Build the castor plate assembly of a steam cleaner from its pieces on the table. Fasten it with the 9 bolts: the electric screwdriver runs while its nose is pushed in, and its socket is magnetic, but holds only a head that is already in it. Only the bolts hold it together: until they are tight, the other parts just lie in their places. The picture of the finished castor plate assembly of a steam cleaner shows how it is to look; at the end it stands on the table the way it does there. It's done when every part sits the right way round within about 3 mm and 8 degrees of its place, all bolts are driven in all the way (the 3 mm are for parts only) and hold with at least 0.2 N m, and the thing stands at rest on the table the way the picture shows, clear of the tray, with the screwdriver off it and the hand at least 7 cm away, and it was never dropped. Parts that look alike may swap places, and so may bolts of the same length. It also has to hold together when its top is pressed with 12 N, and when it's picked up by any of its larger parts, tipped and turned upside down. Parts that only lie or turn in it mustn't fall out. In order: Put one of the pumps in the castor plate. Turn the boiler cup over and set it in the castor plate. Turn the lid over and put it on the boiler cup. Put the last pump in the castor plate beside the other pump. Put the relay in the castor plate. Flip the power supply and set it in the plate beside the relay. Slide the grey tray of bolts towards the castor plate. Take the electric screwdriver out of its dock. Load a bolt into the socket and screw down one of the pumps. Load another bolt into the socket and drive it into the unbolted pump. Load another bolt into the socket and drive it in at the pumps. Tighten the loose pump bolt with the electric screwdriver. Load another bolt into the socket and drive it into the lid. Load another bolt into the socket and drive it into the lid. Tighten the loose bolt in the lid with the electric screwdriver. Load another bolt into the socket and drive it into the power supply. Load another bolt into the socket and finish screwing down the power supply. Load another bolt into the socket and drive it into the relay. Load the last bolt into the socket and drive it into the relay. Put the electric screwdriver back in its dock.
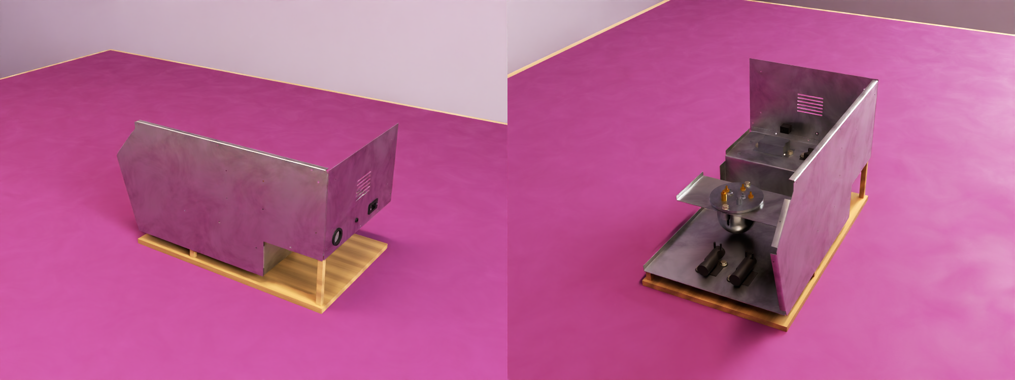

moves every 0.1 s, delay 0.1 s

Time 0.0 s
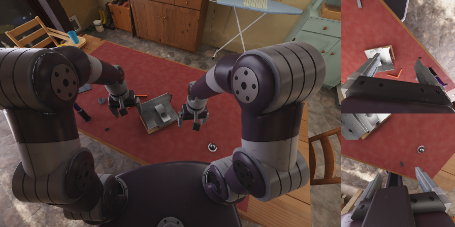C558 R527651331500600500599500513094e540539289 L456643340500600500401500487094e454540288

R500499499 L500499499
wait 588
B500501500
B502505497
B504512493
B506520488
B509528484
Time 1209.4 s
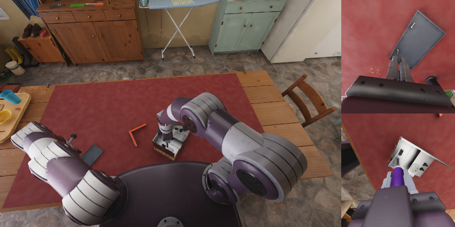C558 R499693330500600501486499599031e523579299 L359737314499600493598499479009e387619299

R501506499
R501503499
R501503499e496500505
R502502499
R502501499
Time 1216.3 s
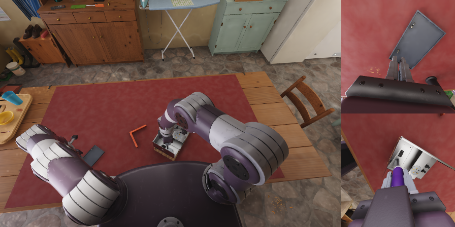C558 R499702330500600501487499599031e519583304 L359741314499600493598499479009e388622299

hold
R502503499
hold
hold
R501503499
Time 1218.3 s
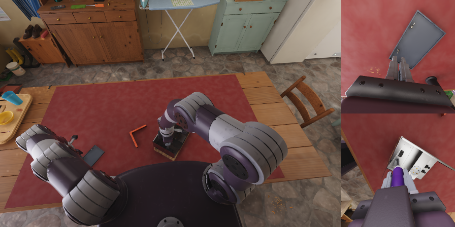C558 R499702330500600501486499599031e519584304 L359741314499600493598499479009e387622299

hold
hold
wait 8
R501500499
R501496499500499500500
R501495499500498500500e498494502
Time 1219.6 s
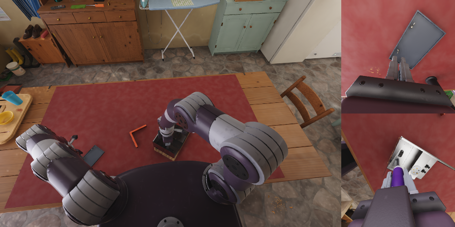C558 R499701330500600501486499599031e519583304 L359741314499600493598499479009e388622299

R501496499500498501500
R501496499500498500500
R501497498
hold
R501498499500499501500
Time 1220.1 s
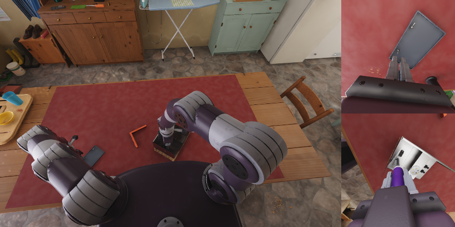C558 R499702330500600501483499599031e519583304 L359742314499600493598499479009e388623299

hold
hold
hold
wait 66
L501499500501500500505
L502501504503499500500
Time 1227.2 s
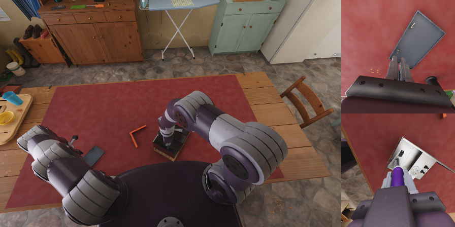C558 R499702330500600501483499598031e519583304 L359742314499600493598499479009e388623299

L502505508505499499500
L502509512508498499497
L501512514509498499500
L502513510507499499500
L501511505
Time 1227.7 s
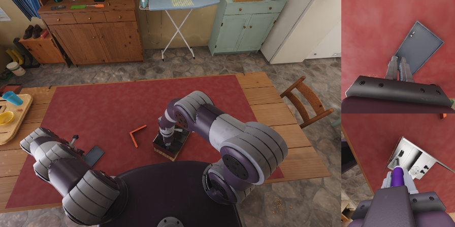C558 R499702330500600501483499598031e519583304 L359747319501600504598500481011e388630298

L501507501502500500500
L501504499
L501501499
hold
L501499499500500500496
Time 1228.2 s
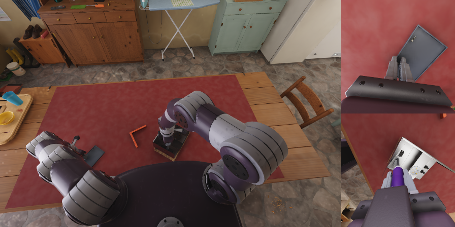C558 R499702330500600501483499598031e519583304 L359750320501600506598500481012e388632297

hold
hold
hold
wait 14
L502499499
L503498498
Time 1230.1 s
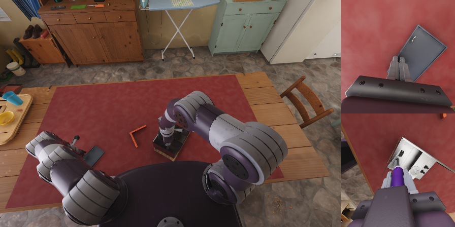C558 R499702330500600501483499598031e519583304 L359749320501600506598500481006e388632297

L505498497
L506498496
L506499497
L501499499
hold
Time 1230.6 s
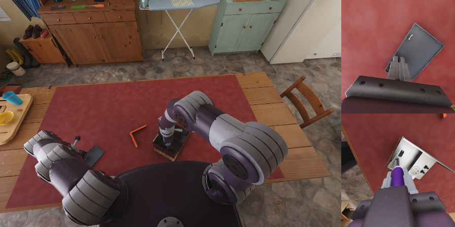C558 R499702330500600501483499598031e519583304 L361749319501600506598500481005e388631297

hold
hold
hold
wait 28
L501498499500500500505
hold
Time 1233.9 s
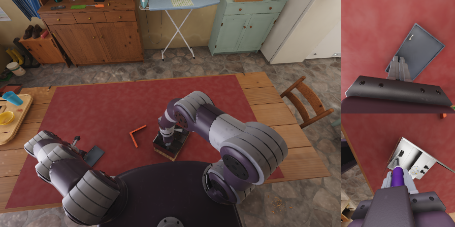C558 R499702330500600501483499598031e519583304 L361749319501600506598500481005e388631297

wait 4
L501498500
L501497500
hold
L501497499
L501495499
